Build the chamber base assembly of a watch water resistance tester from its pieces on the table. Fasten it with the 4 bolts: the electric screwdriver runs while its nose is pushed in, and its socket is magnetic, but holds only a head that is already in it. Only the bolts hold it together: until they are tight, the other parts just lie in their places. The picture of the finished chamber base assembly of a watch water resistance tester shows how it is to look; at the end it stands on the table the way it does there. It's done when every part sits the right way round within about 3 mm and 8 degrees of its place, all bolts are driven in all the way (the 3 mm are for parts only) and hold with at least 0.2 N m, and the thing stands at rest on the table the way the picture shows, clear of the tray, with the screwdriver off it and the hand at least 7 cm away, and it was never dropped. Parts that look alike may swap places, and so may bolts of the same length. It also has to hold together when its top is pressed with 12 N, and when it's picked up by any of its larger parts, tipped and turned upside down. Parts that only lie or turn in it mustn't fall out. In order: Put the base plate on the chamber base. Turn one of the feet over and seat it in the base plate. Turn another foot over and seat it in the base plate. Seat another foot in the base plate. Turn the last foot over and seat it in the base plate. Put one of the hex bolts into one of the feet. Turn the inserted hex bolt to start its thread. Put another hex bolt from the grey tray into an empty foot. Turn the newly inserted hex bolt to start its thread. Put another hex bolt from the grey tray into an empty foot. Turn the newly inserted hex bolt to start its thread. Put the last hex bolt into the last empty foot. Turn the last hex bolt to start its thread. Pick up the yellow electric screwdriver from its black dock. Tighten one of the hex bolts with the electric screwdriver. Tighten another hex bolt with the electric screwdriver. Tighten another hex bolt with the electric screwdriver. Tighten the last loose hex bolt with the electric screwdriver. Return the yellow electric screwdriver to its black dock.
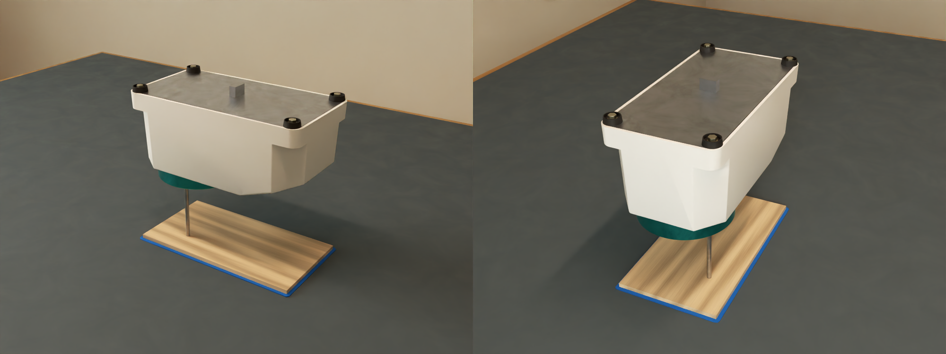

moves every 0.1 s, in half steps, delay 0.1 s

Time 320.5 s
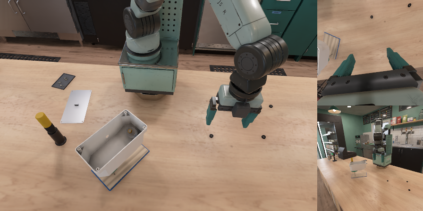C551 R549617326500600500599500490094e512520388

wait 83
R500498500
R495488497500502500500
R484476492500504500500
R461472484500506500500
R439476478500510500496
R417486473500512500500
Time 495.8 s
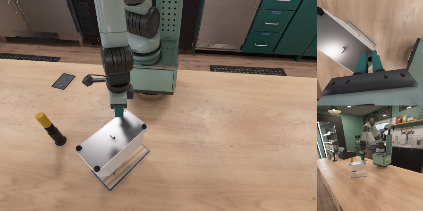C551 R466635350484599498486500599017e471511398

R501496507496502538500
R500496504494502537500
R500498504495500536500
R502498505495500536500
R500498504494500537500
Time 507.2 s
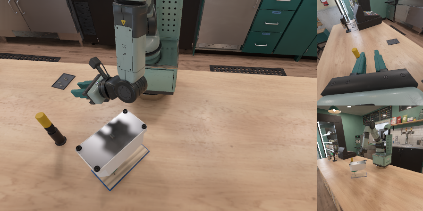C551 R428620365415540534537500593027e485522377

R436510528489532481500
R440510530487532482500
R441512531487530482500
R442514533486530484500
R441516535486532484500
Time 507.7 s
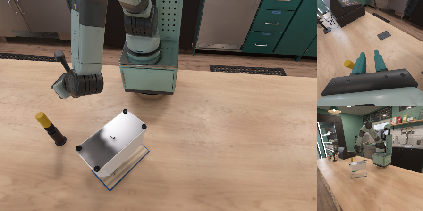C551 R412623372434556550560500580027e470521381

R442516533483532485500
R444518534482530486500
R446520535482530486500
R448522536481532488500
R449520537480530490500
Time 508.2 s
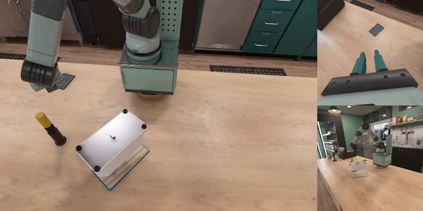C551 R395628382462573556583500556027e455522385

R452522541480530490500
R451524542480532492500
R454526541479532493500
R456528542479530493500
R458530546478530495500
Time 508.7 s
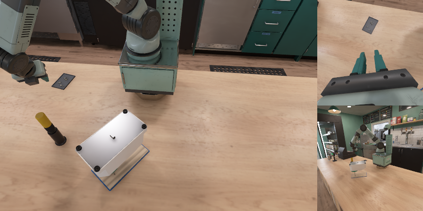C551 R382635393484586549595500530027e441525392

R458528550478530495500
R460528551477532497500
R464528553478530500500
R465532559479530501500
R466538566479532501504
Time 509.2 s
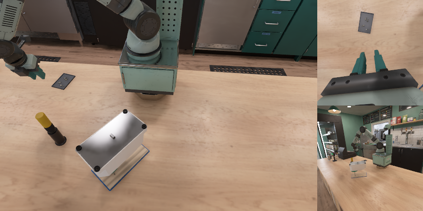C551 R371642406499595533600500502027e427529404

R469544569476532503500
R474548572478530504500
R478554577479530505497
R485562578478530507500
R493566571483526507500
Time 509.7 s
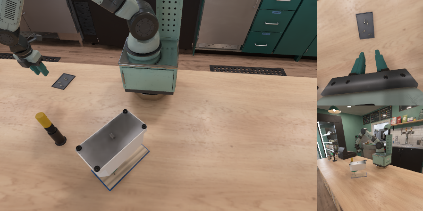C551 R364653423504599515597500476031e415535421

R499564554486520506500
R500554534491514504500
R501540521494510504500
R499522506496506503500
R499508502
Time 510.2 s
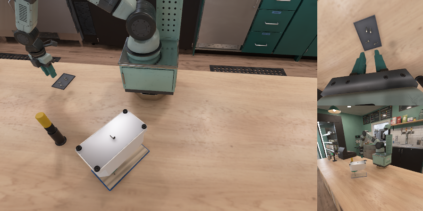C551 R363670437501600500590500457028e408543435

hold
hold
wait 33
R502500501500504500500
R503498504500508500500
R506500505500514500500
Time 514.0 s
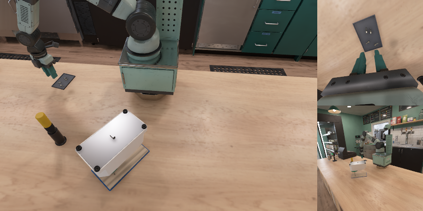C551 R363671438500600500589500455028e408544436

R508506506500522500500
R508510506500530500500
R507510508500534500500
R507510508500536500500
R508510506500536500500
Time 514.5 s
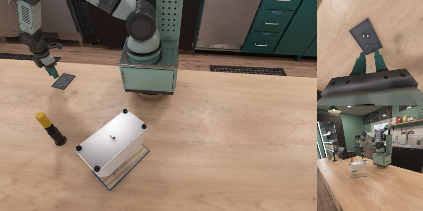C551 R365672440500600500577500437028e408544435

R508512506500536500500
R506512505500536500500
R506512505500536500500
R504510505500536500500
R504510505500536500500
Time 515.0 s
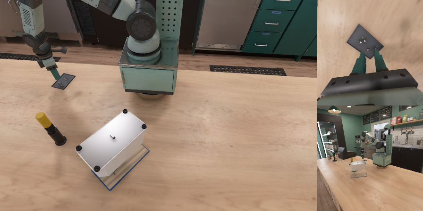C551 R366675441500600500555500416028e406546433

R504512505500536500500
R504514505500536500500
R504514502500534500500
R502514501500532500500
R502514501500528500500
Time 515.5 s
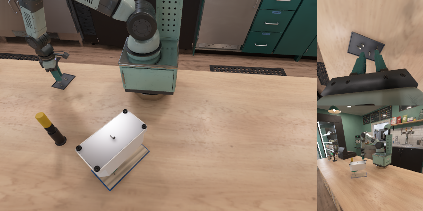C551 R367679442500600500520500402028e405548430

R501512503500522500500
R500510500500516500500
R500506500500510500500
hold
hold
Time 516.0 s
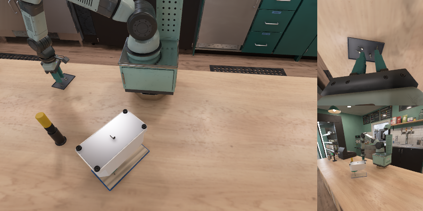C551 R368682442500600500502500400028e404551429

hold
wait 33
R500498500500500496500
R500496500500500491500
R500494500499498484500
R502494501499498475500
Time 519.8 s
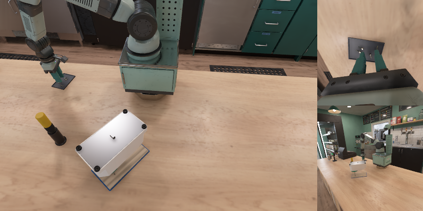C551 R368681442503600500502500400028e404551428

R502494501501498471500
R500492500501498467500
R499494502502496465500
R499496502501496467500
R499500502501498471500
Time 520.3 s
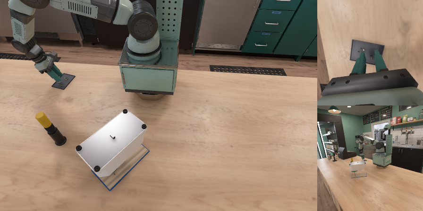C551 R368679443533594502505500400028e400561424

R501502503502498474500
R502506501501498480500
R501506498499500488500
R501504498499500493500
hold
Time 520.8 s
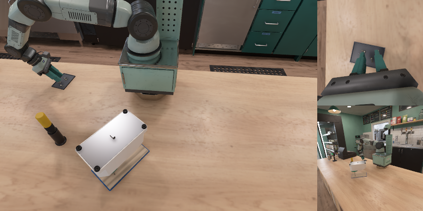C551 R368680443549587503506500400028e396572424

hold
hold
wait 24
R500502500500500504496
R500504500499502511500
R501506498499504515495
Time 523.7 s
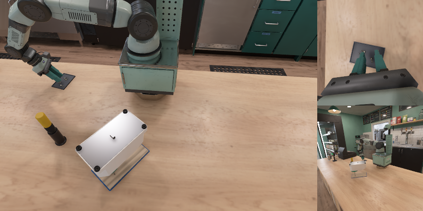C551 R368680443549587503506500400028e396573424

R501506498500504518497
R501508498500504518495
R498508499500504518496
R500510500500504518496
R500510500499502515500
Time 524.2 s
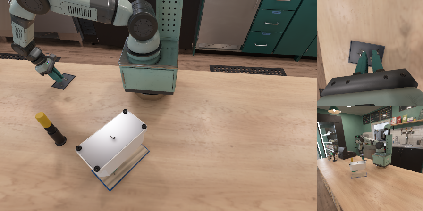C551 R368682442534594501502500400014e398566424

R500512500500502513500
R500512500
R500510500
R500512500499500502500
R500510500499500502503
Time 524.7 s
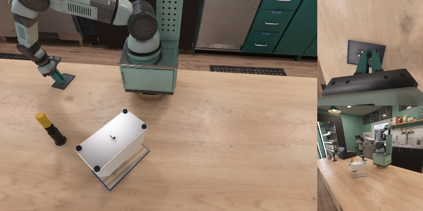C551 R368685442526597500501500400014e399563425

R502508501
R500506500
R500506500500500500496
hold
R500502500
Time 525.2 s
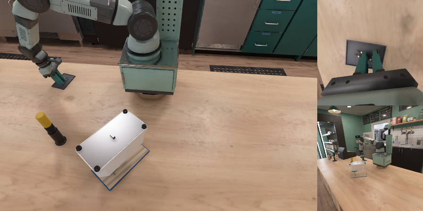C551 R368687442526597500501500400017e398565425

R498504499
R500504500
R500500500
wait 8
R500500500500500500487
hold
hold
hold
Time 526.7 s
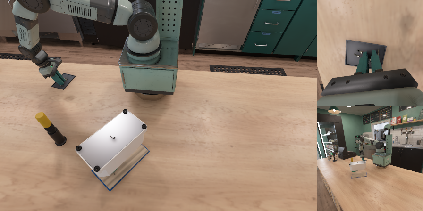C551 R368688442526597500501500400011e398565425

hold
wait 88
R500494500
R500478500
R503458495501496498500
R508438480501488494500
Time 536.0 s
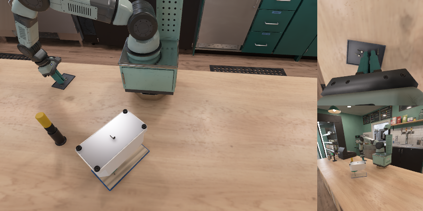C551 R368685442526597500501500400008e399563425

R512428459501478489500
R519428438501470485500
R527436426502468483500
R530440425504466484500
R529446430506464485500
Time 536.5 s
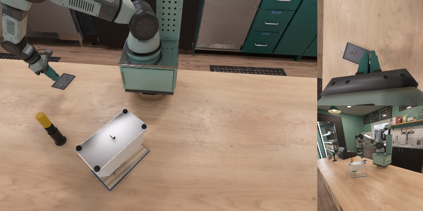C551 R372668430534594507521500402008e405552415

R529454434506466485500
R529460436506466485500
R528462438507466486500
R528464438507464486500
R528466442509466487500
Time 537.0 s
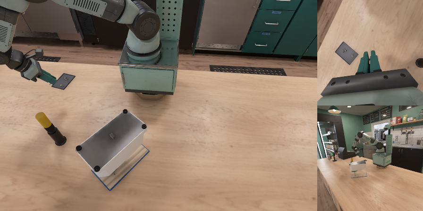C551 R381655411541587527554500416008e414546401

R527468444511466488500
R526468446511466488500
R527468448511464488500
R528470449513464489500
R527472451514466491500
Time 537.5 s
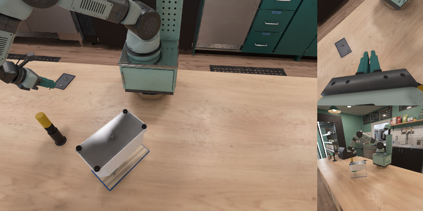C551 R388646396538579548579499438008e422545389

R526474455514466491500
R527474453514466491500
R526474455515466492500
R527474453514464494500
R527474453514464494500
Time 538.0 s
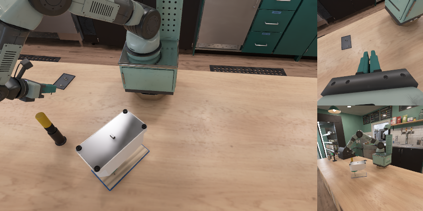C551 R395639384525569568594499466008e431545378

R526474455515466497500
R526474455517466498500
R524476454517466498500
R524478454516466499500
R525476452516466499500
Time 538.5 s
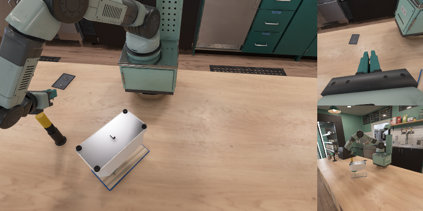C551 R402632371503557582600499498008e443545368

R526474450515466501500
R527474448515464501500
R528476449516464504500
R528478449516466504500
R530478450515466506500
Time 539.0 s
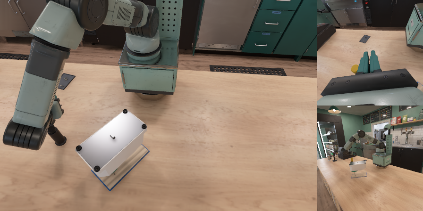C551 R409625358474545585596499530008e456546361

R529478452515466506500
R531478448515464506500
R530478446514464507500
R533480445513466509500
R538480443513466509500
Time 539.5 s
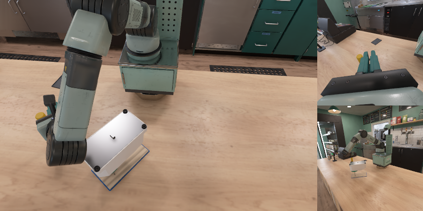C551 R417619344445532578581498558008e469547357

R540482444512466511500
R543482439511464513500
R544484437510464512500
R548486437510464512500
R552488434509464514500
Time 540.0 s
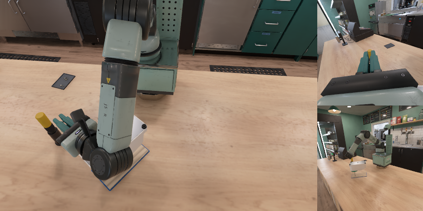C551 R429614328421517558559498581008e484550354

R555494432509466514500
R559502434509466514500
R563514435506466514500
R567532436505466516500
R562550444504468513500
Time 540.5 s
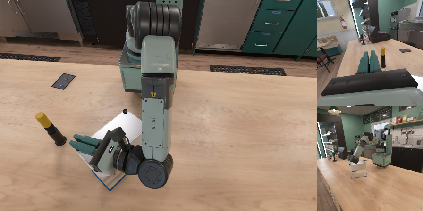C551 R445615310405503531531497595008e498556351

R543562461503472511500
R523562478503480508500
R510552489502488505500
R505532496
R500514500
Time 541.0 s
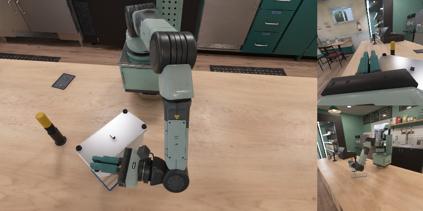C551 R453630302401494513513496599008e508571348

hold
hold
R500500500
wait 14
R500502500
R500508500
R500510500
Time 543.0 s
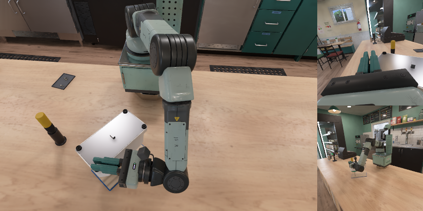C551 R453631302401494513513497599008e508572348

R500510500
R500506500
hold
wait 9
R499500497
hold
